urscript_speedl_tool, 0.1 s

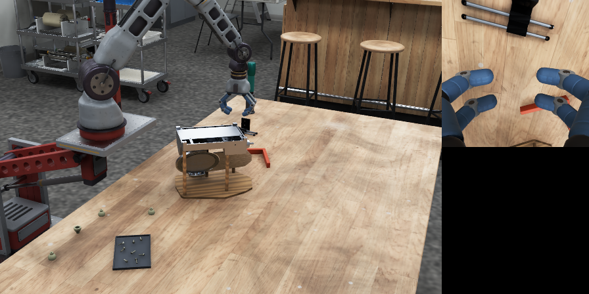R 79 719 1975, 0 100 -1, 97 0 -24, 48, tips 18 -32 131, 18 32 131, -18 32 131, -18 -32 131. Base. Camera 825, 1 40 92, 100 -2 0

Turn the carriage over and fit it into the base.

speedl(in_tool([0.204, 0.013, 0.069, 0.03, -0.01, 0.43]), a=5)
rq_move(157)
set_thumb([0.000, 0.000, 0.000])
set_index([0.000, 0.000, 0.000])
set_middle([0.000, 0.000, 0.000])
set_ring([0.000, 0.000, 0.000])
set_base([0.000, 0.000, 0.00])
